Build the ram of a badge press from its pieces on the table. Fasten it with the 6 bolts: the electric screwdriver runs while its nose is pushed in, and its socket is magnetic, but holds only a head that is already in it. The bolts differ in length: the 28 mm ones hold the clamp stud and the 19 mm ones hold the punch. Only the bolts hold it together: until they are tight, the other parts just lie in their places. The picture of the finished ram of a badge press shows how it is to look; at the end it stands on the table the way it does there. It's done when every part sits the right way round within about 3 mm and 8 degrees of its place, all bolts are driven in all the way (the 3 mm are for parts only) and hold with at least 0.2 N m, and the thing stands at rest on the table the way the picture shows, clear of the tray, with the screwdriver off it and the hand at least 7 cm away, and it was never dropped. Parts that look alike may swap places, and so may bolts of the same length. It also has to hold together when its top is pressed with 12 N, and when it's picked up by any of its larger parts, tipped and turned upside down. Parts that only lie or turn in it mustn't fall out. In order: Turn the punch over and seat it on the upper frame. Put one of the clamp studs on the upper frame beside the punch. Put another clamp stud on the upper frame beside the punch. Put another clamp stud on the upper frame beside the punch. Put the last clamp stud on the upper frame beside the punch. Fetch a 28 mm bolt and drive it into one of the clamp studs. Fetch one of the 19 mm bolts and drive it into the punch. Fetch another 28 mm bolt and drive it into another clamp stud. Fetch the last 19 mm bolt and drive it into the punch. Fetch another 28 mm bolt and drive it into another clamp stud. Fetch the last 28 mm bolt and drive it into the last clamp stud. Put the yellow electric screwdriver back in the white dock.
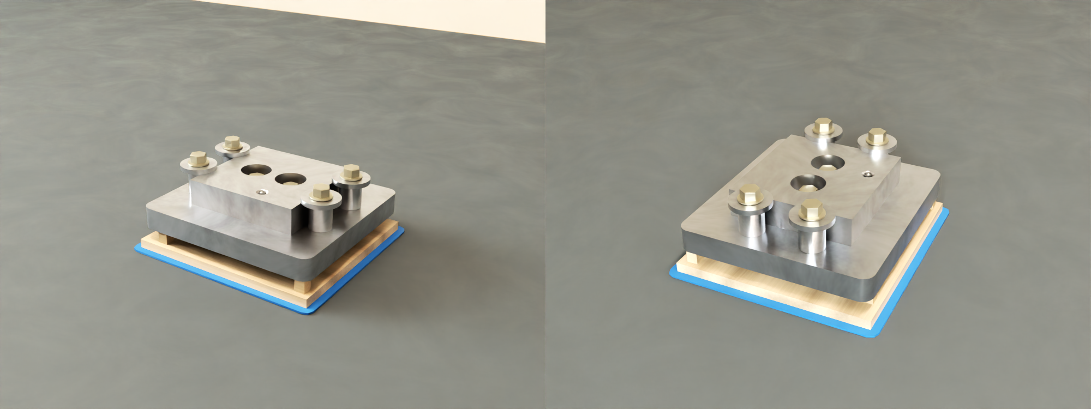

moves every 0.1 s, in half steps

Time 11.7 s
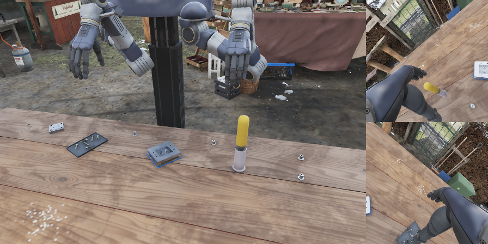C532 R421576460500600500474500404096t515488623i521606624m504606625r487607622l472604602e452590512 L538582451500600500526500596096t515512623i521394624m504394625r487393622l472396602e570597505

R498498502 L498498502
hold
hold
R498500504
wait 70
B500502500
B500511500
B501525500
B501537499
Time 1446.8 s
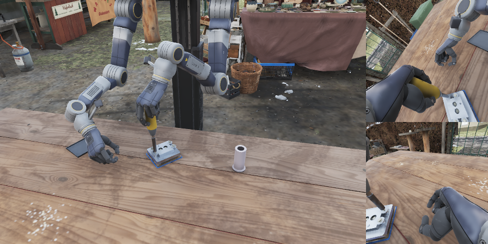C532 R436651432567574506508500400011t517528607i518565608m507543574r490540566l479539560e419610530 L468616440505600501571496570027t517475625i524433625m506433625r489457556l478458551e530611498

L502502504
L502500502
hold
hold
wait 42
Lt501470490
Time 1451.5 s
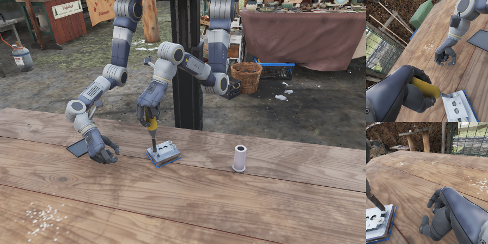C532 R436651432567574506508500400011t517528607i518565608m507543574r490540566l479539560e419610529 L468617440505600501571496570027t517475625i524433625m506433625r489457556l478458551e530611498

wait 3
Lt502470489
hold
hold
L504502502
L504504504
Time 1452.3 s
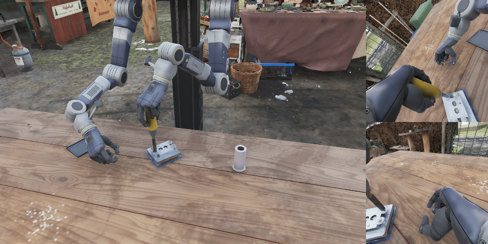C532 R435651432567574506508500400011t517528607i518565608m507543574r490540566l479539560e419610529 L469617440505600501571496570027t516475624i524433625m506433625r489457556l478458551e531611499

L504506504
L502506502
Lt503470490
L502506502
L502506502
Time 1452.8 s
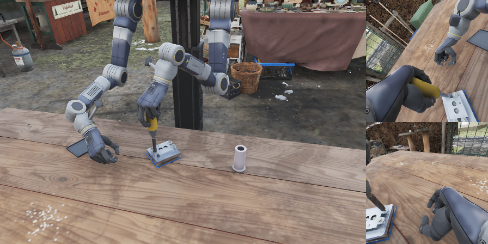C532 R436651432567574506508500400011t517528607i518565608m507543574r490540566l479539560e419610529 L469618440505600501571496570027t516475624i524433625m506433625r489457556l478458551e531611499

L502506502
L502506502
hold
hold
Li497516495
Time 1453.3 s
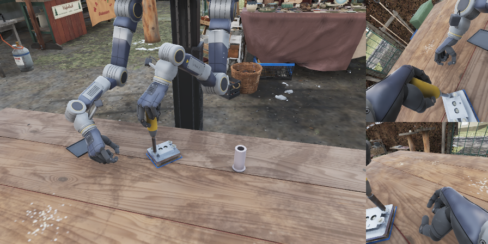C532 R436651432567574506508500400011t517528607i518565608m507543574r490540566l479539560e419610529 L469618440505600501571496570027t517475625i524433625m506433625r489457556l478458551e531611499

Lt501470489
L502506502m500512495
hold
L502508502
hold
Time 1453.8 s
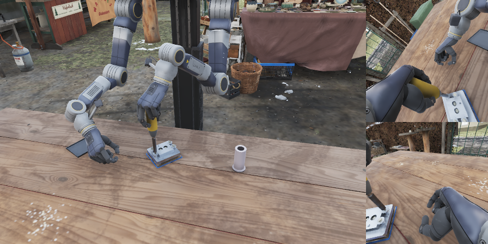C532 R436651432567574506508500400011t517528607i518565608m507543574r490540566l479539560e419610529 L469618440505600501571496570027t516475624i523432625m506433625r489457556l478458551e531611499

hold
hold
hold
hold
hold
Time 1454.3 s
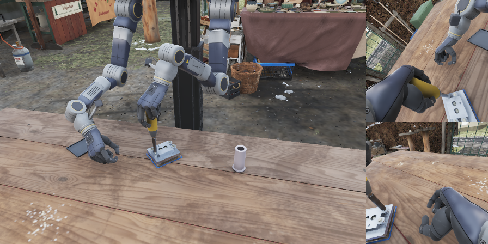C532 R436651432567574506508500400011t517528607i518565608m507543574r490540566l479539560e419610529 L469618440505600501571496570027t516475624i523433625m506433625r489457556l478458551e531611499

L502508504
hold
hold
L502506502
hold
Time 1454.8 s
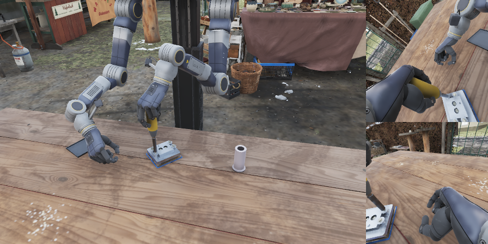C532 R436651432567574506508500400011t517528607i518565608m507543574r490540566l479539560e419610529 L469618440505600501571496570028t516476624i523433625m506433625r489457556l478458551e531611499

hold
hold
hold
hold
hold
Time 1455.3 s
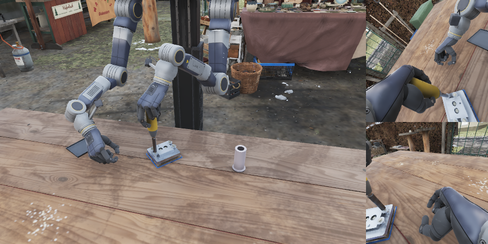C532 R436651432567574506508500400011t517528607i518565608m507543574r490540566l479539560e419610529 L469618440505600501571496570028t516476624i523433625m506433624r489457556l478458551e531611499

L502508502
hold
hold
hold
hold
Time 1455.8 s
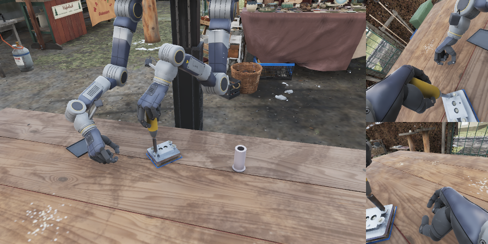C532 R436651432567574506508500400011t517528607i518565608m507543574r490540566l479539560e419610529 L469618440505600501571496570028t516476624i523433625m506433624r489457556l478458551e531611499

Lm500512496
hold
hold
hold
Lm499512496
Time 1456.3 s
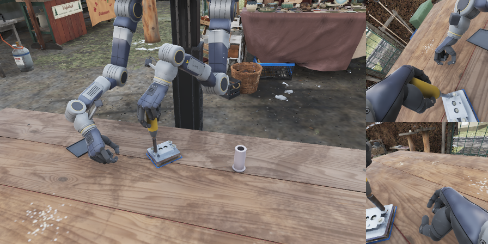C532 R436651432567574506508500400011t517528607i518565608m507543574r490540566l479539560e419610529 L469618440505600501571496570028t516476624i523433625m507433625r489457556l478458551e531611499

L500508502
hold
L502506502
hold
L502506502
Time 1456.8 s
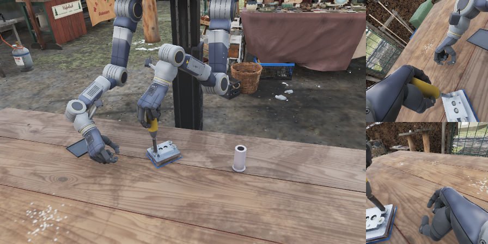C532 R436651432567574506508500400011t517528607i518565608m507543574r490540566l479539560e419610529 L469618440505600501571496570028t516476624i523433625m506434625r489457556l478458551e531611499

hold
hold
hold
Lt501469489
hold
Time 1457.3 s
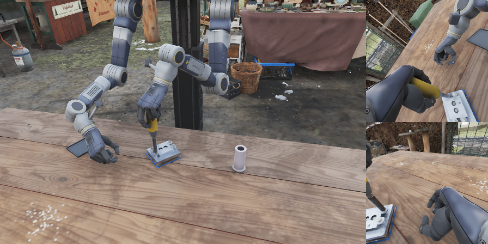C532 R436651432567574506508500400011t517528607i518565608m507543574r490540566l479539560e419610529 L469619440505600501571496570028t516476624i523433625m506433625r489457556l478458551e531611500

hold
hold
Le486504516
hold
hold
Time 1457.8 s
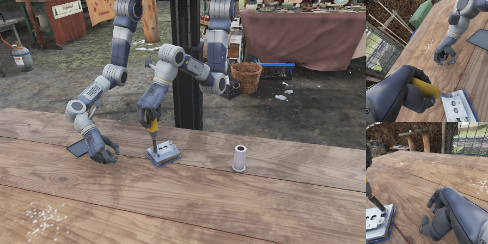C532 R436651432567574506508500400011t517528607i518565608m507543574r490540566l479539560e419610529 L469619440505600501571496570028t516476624i523433625m506433625r489457556l478458551e529612501

L502506502
hold
hold
hold
L502506502
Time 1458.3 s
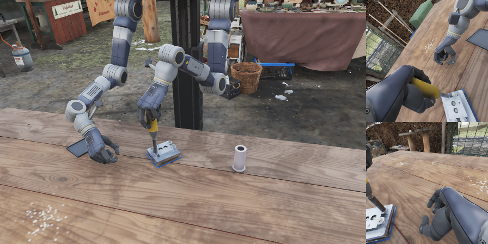C532 R436651432567574506508500400011t517528607i518565608m507543574r490540566l479539560e419610529 L469619440505600501571496570028t516476624i523433625m506433625r489457556l478458551e529612501

hold
L502506502
hold
L502506502
hold
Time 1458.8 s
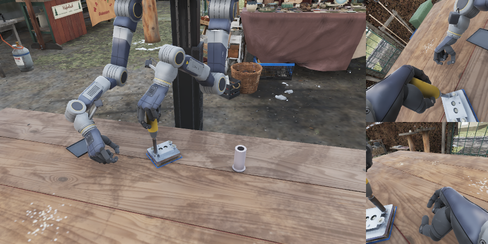C532 R436651432567574506508500400011t517528607i518565608m507543574r490540566l479539560e419610529 L469619440505600501571496570028t516476624i523433625m506433625r489457556l478458551e529612502

L502506502
hold
L502506500
hold
L502506502
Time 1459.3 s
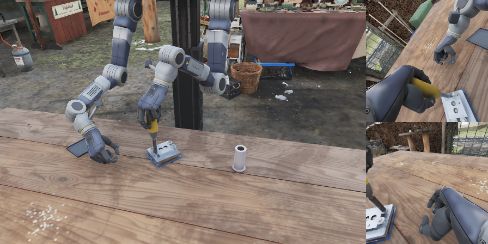C532 R436651432567574506508500400011t517528607i518565608m507543574r490540566l479539560e419610529 L469620440505600501571496570028t516476624i523433625m506433625r489457556l478458551e529612502

hold
L502506502
Lt493470490m501509497
Lt489470490i500517495
Lt496470490m500511496
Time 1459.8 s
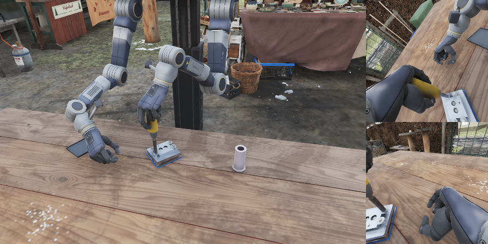C532 R436651432567574505508500400011t517528607i518565608m507543574r490540566l479539560e419610529 L469620440505600501571496570028t515476624i523433625m506433625r489457556l478458551e529612502

Li499515495
Lt501469489
hold
hold
Lt502469489
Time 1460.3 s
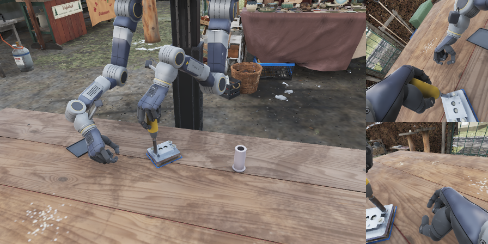C532 R436651432567574506508500400011t517528607i518565608m507543574r490540566l479539560e419610529 L469620440505600501571496570027t515476624i524433625m506433625r489457556l478458551e529612502

hold
hold
hold
hold
hold
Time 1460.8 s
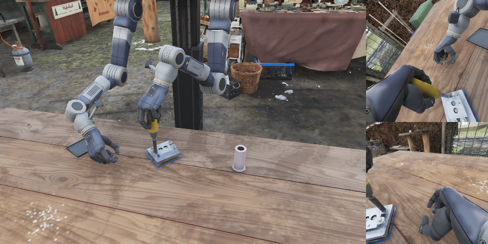C532 R436651432567574506508500400011t517528607i518565608m507543574r490540566l479539560e419610529 L469620440505600501571496570027t515476624i524433625m506433625r489457556l478458551e529612502

L502506502
Lt503469489
hold
hold
hold
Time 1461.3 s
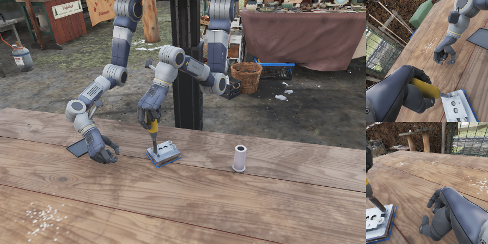C532 R436651432567574506508500400011t517528607i518565608m507543574r490540566l479539560e419610529 L469620440505600501571496570027t515476624i524433625m506433625r489457556l478458551e529612502

hold
Lm500512495
hold
hold
Lt503469489
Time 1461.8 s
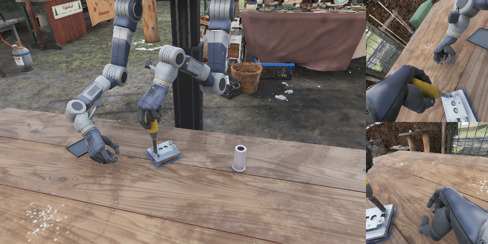C532 R436651432567574506508500400011t517528607i518565608m507543574r490540566l479539560e419610529 L469620440505600501571496570027t515476624i524433625m506434625r489457556l478458551e529612502

hold
Li497515495
L500502502
L500498502
L502494502t503469489
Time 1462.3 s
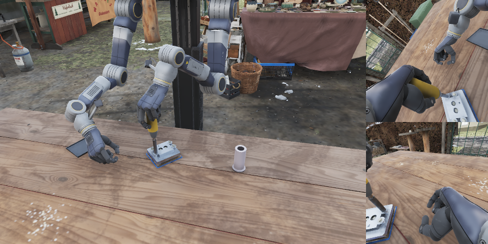C532 R436651432567574506508500400011t517528607i518565608m507543574r490540566l479539560e419610529 L469619440505600501571496570028t515476624i523433625m506433625r489457556l478458551e529612502

L502492502
L500494500
Lt503469489
L500490502
L500486504
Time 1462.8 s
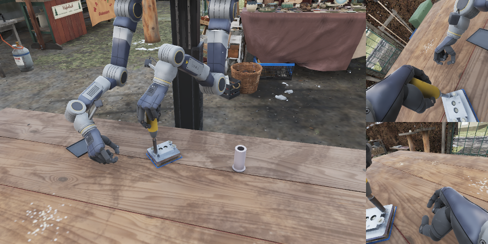C532 R435651432567574506508500400011t517528607i518565608m507543574r490540566l479539560e419610530 L469618440505600501571495570028t516476624i523433625m506433625r489457556l478458551e529612501

L502482502
L502482502
L502488502
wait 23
Lt503469489
hold
hold
